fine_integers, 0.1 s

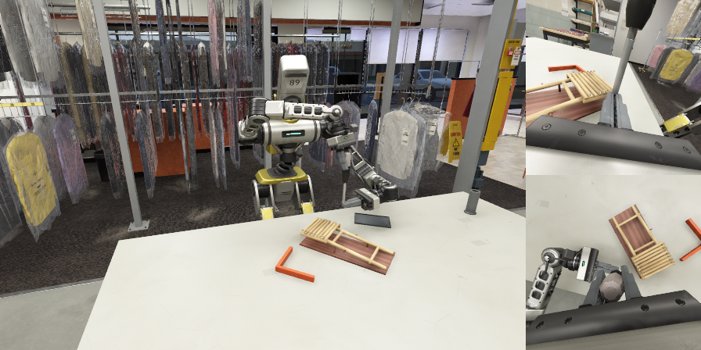R 476 96 279, 35 17 -92, 43 -91 -1, 28. L 468 104 110, 0 -99 -14, -100 0 0, 2. Base. Camera 1436 -471 630, -92 22 -34, 24 97 -2
47581,9591,27938,-29217,-6502,-5862,2758,46827,10387,10985,13128,-13156,11365,216,0,0,0

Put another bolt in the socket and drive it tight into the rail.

47551,9494,28237,-29219,-6481,-5926,31,46824,10362,11218,13069,-13100,11422,289,1,2,3
